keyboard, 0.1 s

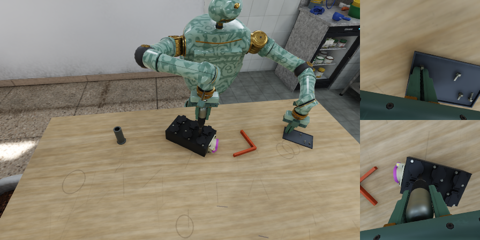R 101 574 574, -1 100 -5, -100 0 5, 34. L 613 782 671, 0 100 0, 88 0 -47, 3. Base. Camera 797, 0 72 69, 100 -1 0

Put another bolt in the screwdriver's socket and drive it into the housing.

R> x10 L> r2 s1
